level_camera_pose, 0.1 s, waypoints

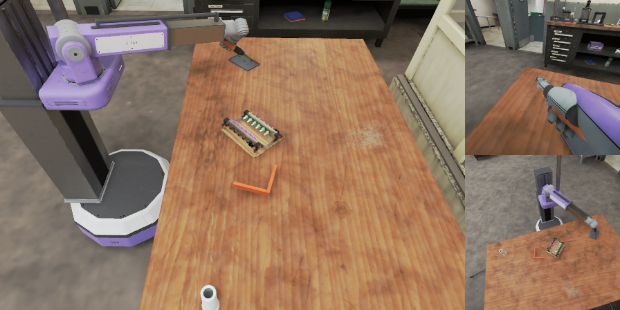R -74 842 1460, -53 85 -6, 8 13 99, 0, tips 66 95 80, 22 32 69, 5 31 69, -11 30 70, -28 37 72. Base. Camera 1655, 0 75 66, 100 0 0
R481710615447585494508513599000t500500500i500500500m500500500r500500500l500500500 B500500500

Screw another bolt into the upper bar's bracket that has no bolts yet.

R482710615446584494509513599000t499501500i500500494m500502495r500502496l500500498
